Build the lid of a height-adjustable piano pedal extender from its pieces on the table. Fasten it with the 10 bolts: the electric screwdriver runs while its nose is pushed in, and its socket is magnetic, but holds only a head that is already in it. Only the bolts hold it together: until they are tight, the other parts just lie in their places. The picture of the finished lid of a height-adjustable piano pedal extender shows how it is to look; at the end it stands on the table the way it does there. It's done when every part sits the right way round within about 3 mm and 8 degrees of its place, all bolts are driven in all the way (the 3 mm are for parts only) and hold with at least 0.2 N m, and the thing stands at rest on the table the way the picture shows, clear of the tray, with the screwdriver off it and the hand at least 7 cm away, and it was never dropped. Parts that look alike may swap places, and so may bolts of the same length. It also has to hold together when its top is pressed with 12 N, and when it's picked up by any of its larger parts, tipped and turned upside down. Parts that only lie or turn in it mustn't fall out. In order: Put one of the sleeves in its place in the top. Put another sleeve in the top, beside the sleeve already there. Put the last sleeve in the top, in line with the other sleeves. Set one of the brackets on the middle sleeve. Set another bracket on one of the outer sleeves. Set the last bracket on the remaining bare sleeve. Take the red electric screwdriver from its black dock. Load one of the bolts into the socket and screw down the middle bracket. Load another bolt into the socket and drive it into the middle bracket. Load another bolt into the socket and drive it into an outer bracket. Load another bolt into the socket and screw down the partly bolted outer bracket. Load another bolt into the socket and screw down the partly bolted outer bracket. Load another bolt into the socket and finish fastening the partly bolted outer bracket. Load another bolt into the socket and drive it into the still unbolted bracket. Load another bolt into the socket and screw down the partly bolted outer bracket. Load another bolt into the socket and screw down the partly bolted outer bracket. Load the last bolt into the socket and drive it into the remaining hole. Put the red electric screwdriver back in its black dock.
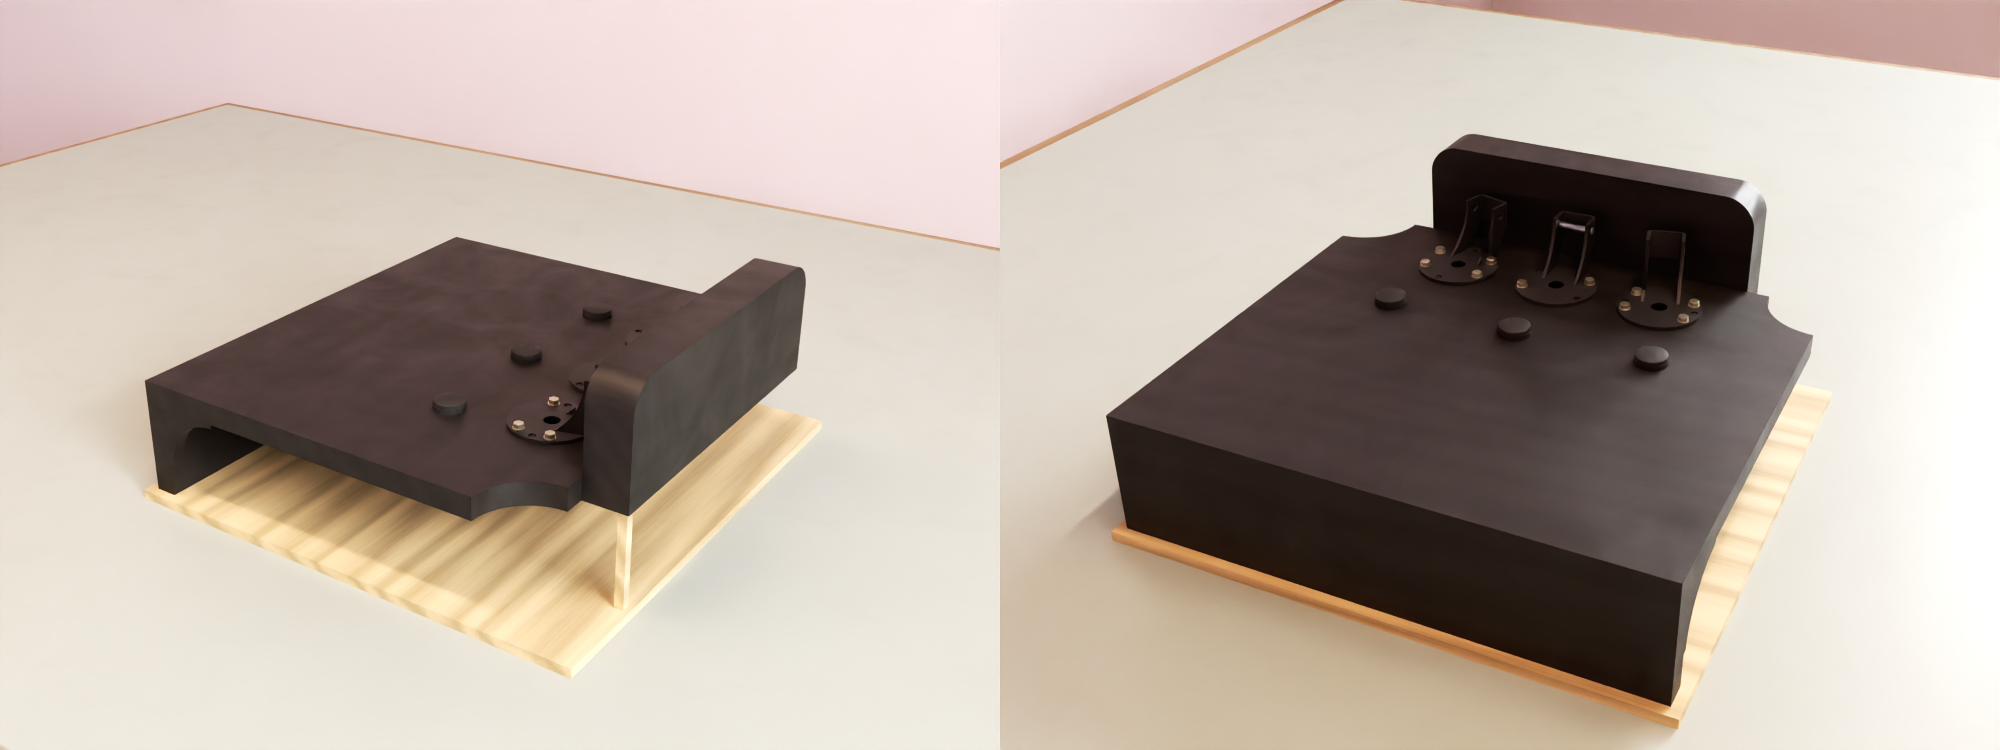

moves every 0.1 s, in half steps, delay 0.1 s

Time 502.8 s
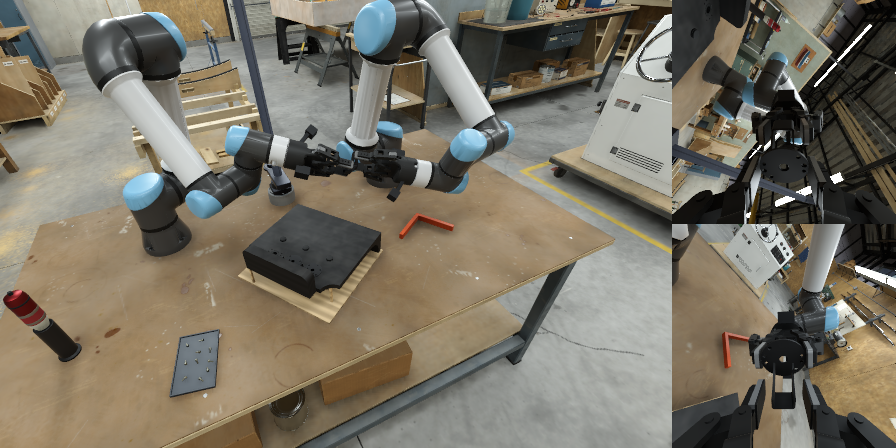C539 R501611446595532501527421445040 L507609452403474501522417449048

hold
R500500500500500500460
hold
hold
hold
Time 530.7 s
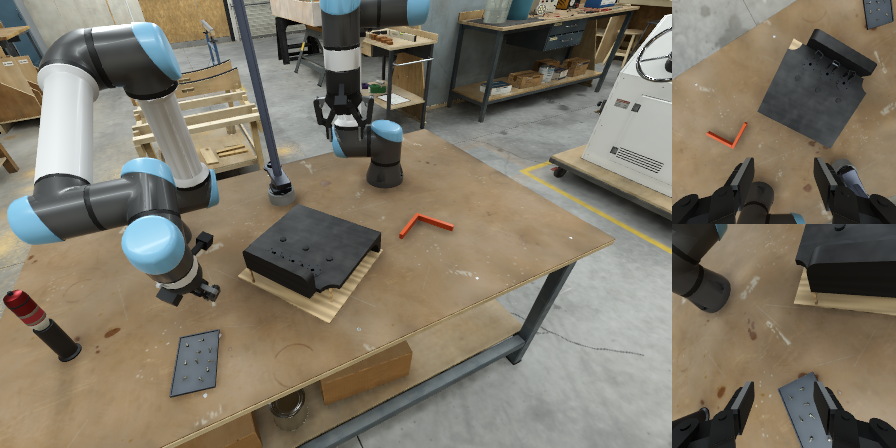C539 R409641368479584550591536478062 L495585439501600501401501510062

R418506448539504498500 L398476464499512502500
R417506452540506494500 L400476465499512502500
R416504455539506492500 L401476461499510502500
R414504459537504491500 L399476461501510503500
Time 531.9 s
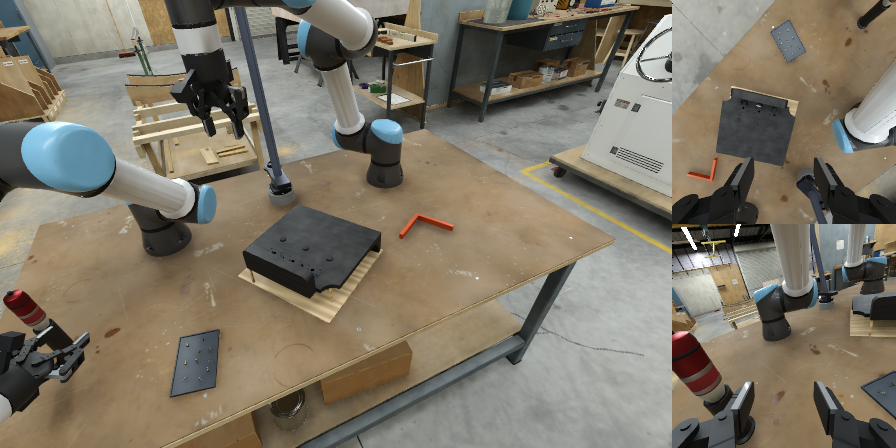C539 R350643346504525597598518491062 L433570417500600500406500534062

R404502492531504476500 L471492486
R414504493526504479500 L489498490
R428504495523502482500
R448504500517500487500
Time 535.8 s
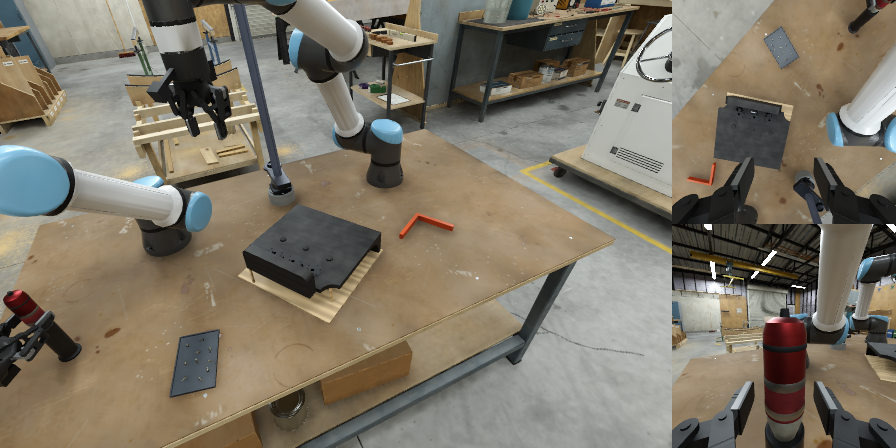C539 R328644361510500600600500490062 L429569415501600501406500535062

R500500500500500500460
R502500501500500500460
R500500500500500500460
R498500499500500500490
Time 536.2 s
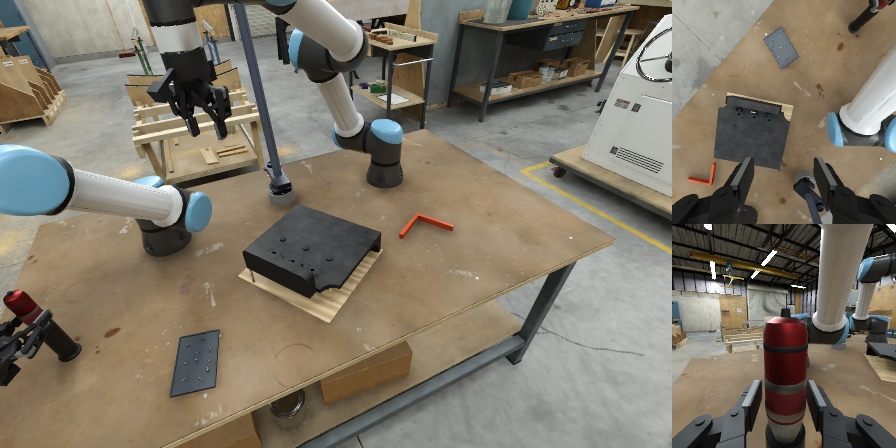C539 R328644361510500600599500490037 L429569415501600501406500535062

R498500499500500500490
R498500499500500500490
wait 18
R500498500
R499484502
R501462503
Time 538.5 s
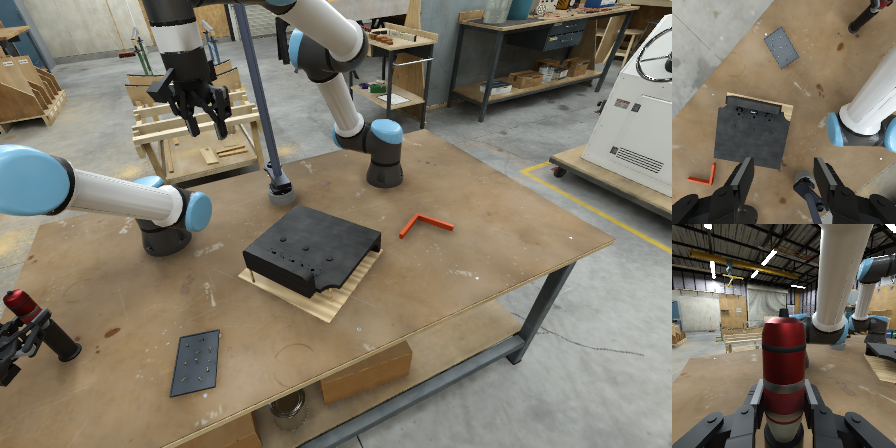C539 R328643361510500599599500490037 L429569415501600501406500535062

R502436501
R502418501
R502412501
R502412501
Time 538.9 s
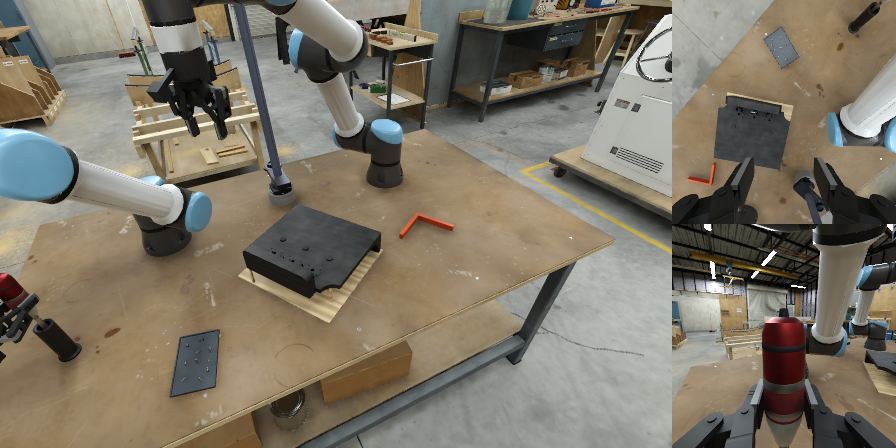C539 R328627361510501599599500490037 L429569415501600501406500535062

R503412503
R509416505
R537438521502504501500
R570462538502506501500
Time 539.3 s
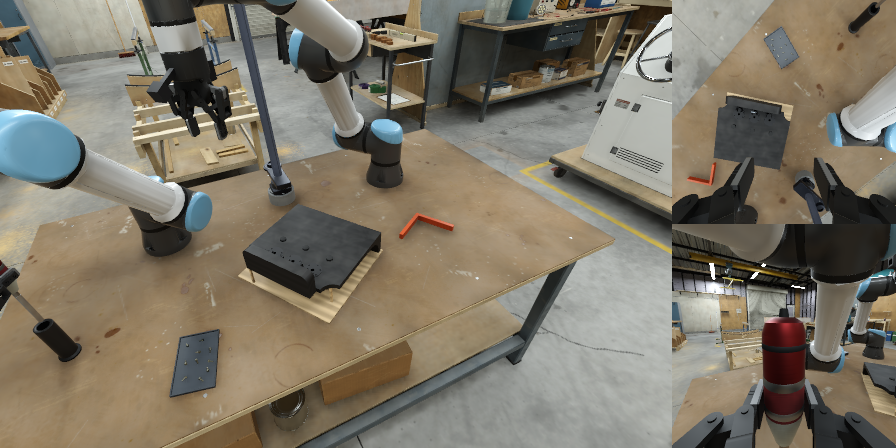C539 R332611363511501599599500489037 L429569415501600501406500535062

R586480547502506501500
R591490551500508500500
R589494550498508499500
R591490551498508499500
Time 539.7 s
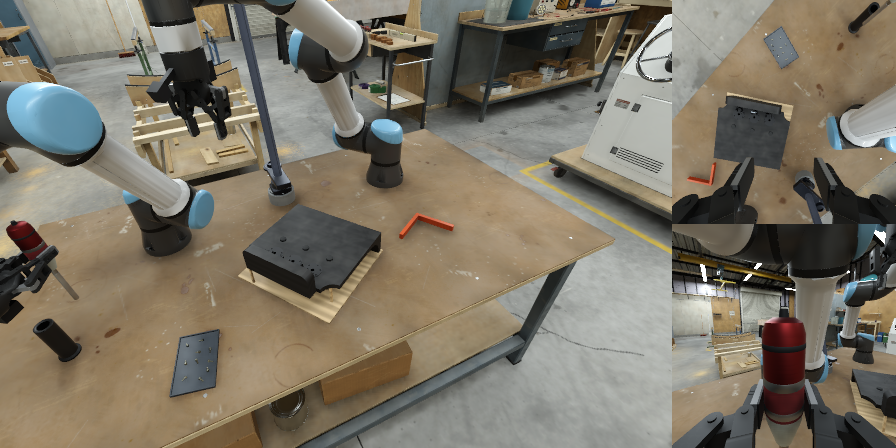C539 R351608374516499599599500484037 L429569415501600501406500535062

R593488551498508499500
R595486550500508500500
R593484550500508500500
R593482550500508500500
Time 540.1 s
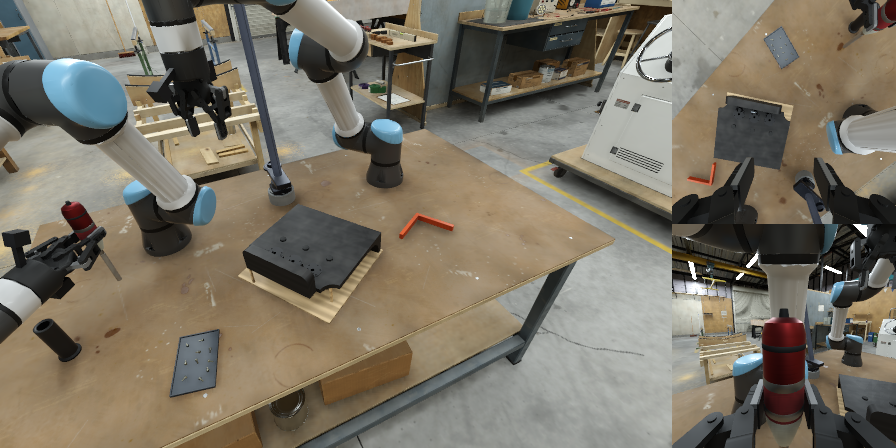C539 R371605385520499598598500480037 L429569415501600501406500535062

R596482548498510499500
R599484550498510499500
R595486550500508500500
R593486550500508500500
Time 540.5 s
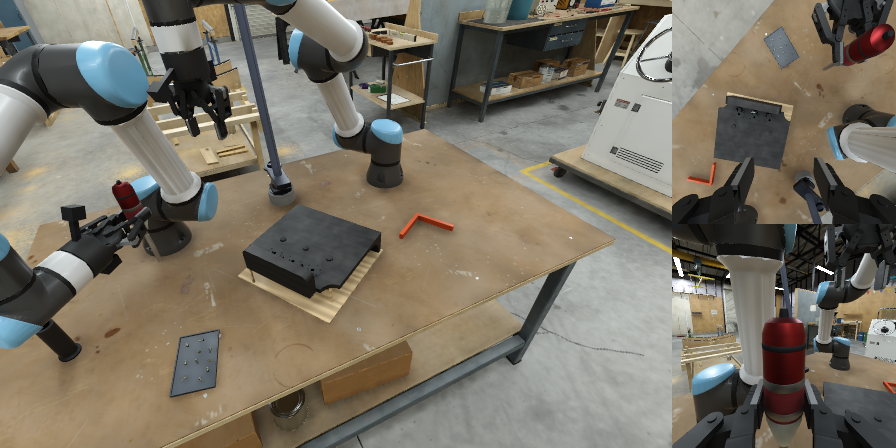C539 R392601396525500597597500475037 L429569415501600501406500535062

R591486551500510500500
R590486553500510500500
R590488553500508500500
R589490550500508500500
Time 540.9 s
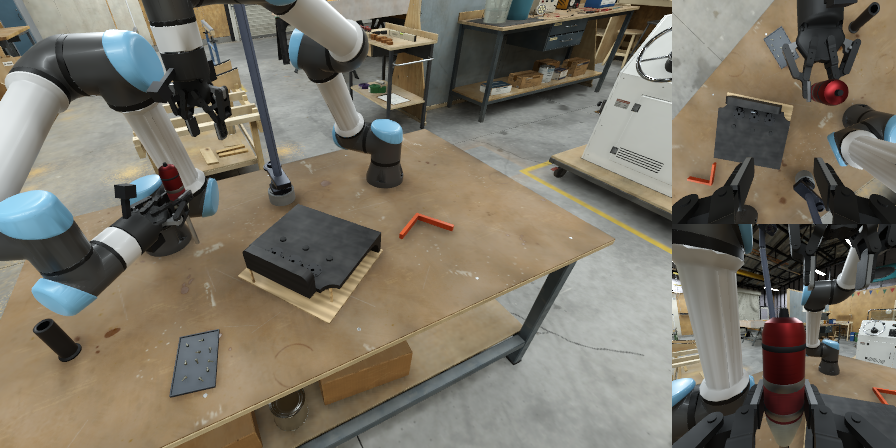C539 R412598407530500595595500470037 L429569415501600501406500535062

R580492543500508500500
R570494536500508500500
R554494526
R539494517500506500500
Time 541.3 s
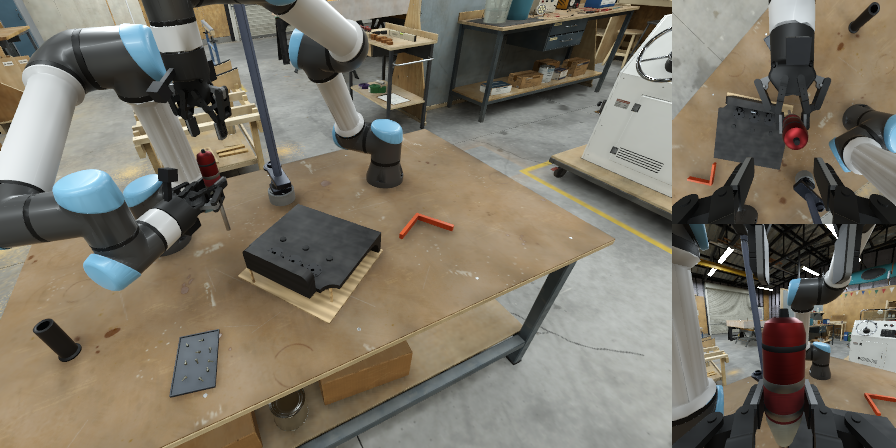C539 R427597415534499594594500466037 L429569415501600501406500535062

R520496509
R508500502
hold
hold
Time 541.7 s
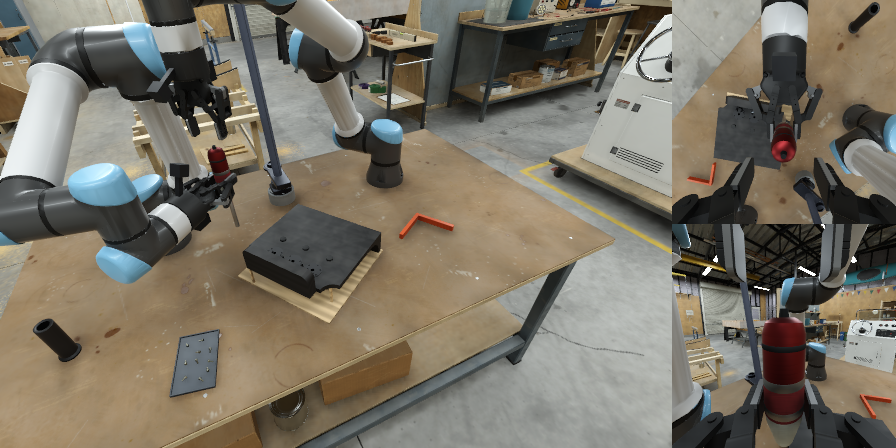C539 R430597417536500593593500464037 L429569415501600501406500535062

hold
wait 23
L501514503499502502500
L503534503497502501500
L505554504497500501500
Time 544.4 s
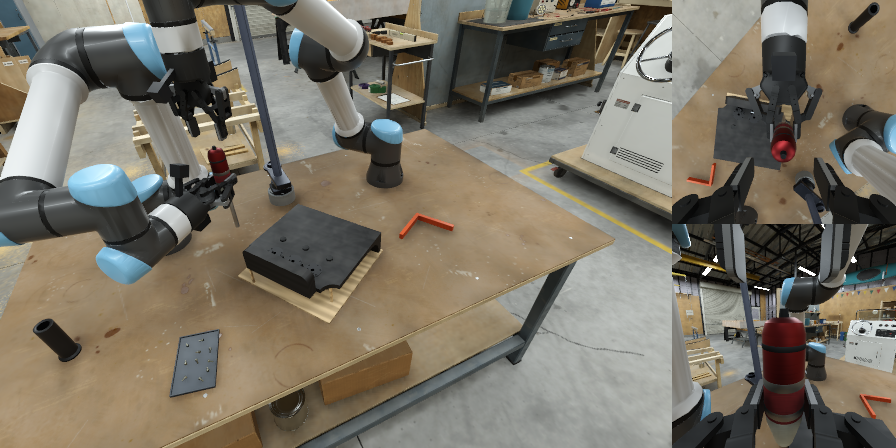C539 R430597417536500593593500464037 L429571415500600500407500536062

L504564501497500501500
L500558500
L497544501
L497530501
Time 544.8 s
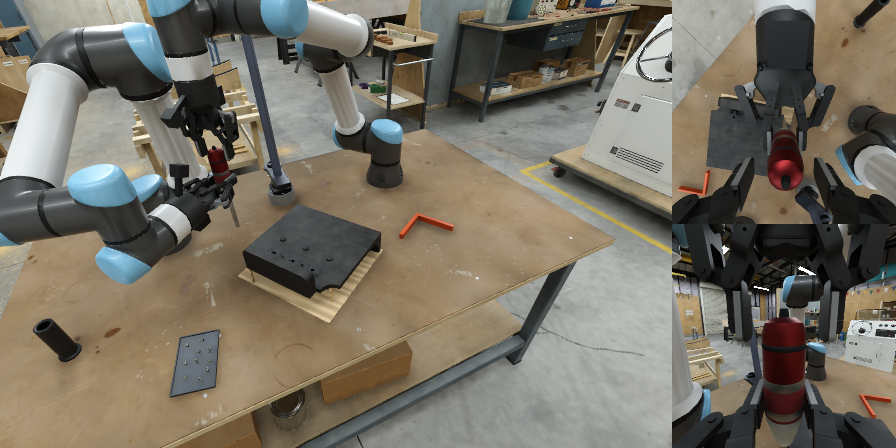C539 R430597416536500593593500464037 L430584415500600500407500536062

L499520502
L500516500
L500512500
L501510498
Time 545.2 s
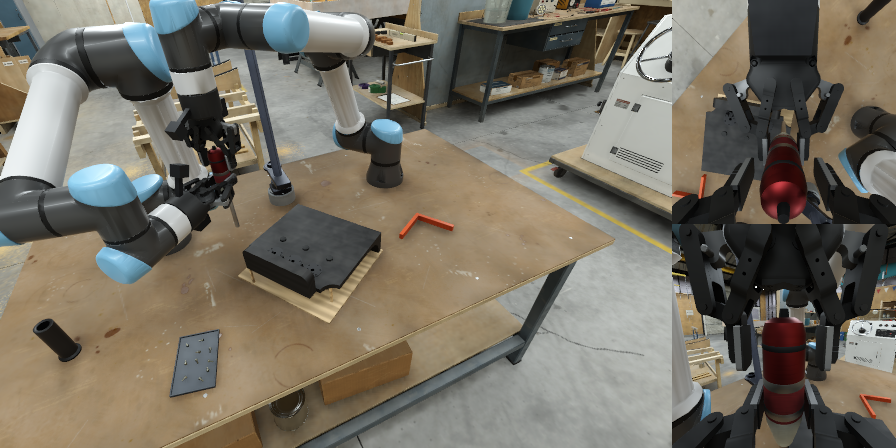C539 R430597417536500593593500464037 L429588415499600499407500536062

hold
L500500500
L500498500498500499460
L500500500498500499460
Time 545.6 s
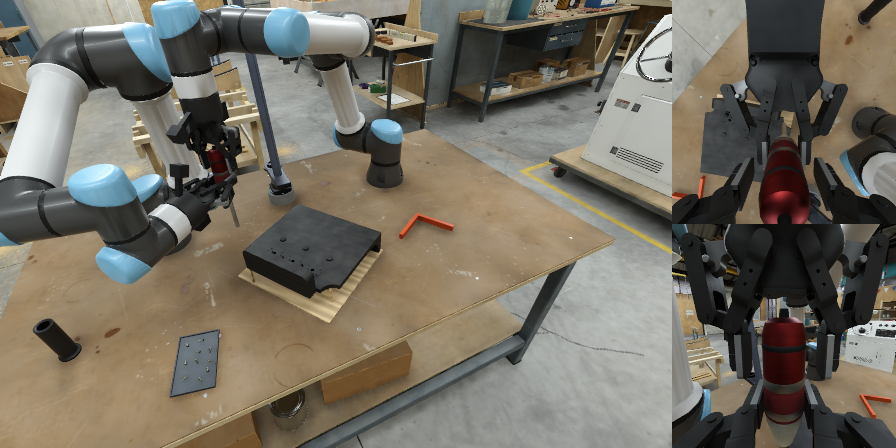C539 R430597416536500593593500464037 L429589415499600499407500536061

L500500500500500500460
L500500500500500500490
L500502500500500500490
L500500500500500500490
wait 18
R500498500500500500518
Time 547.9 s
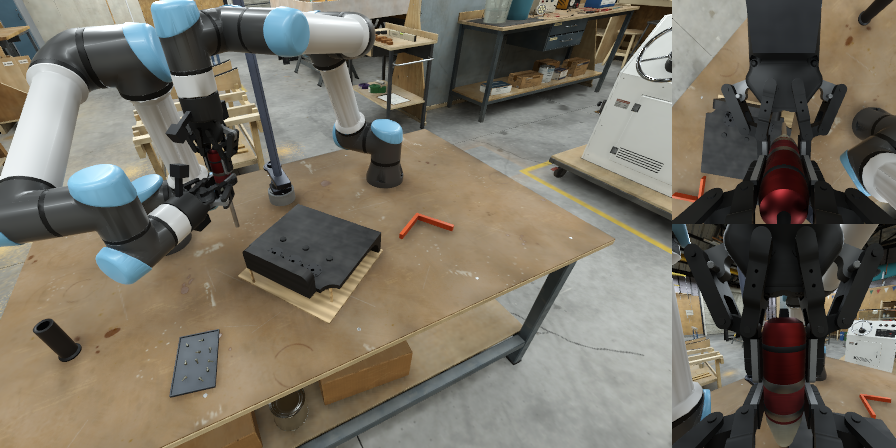C539 R430597416536500593593500464037 L429589415500600498407500536037

hold
hold
hold
hold
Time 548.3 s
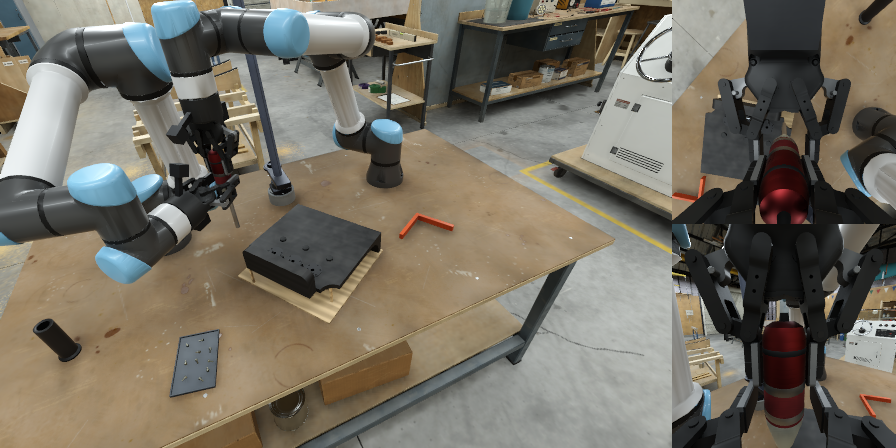C539 R430596416536500593593500464055 L429589415500600499407500536037

hold
R498502493
R493500477
R487500458
R480504441
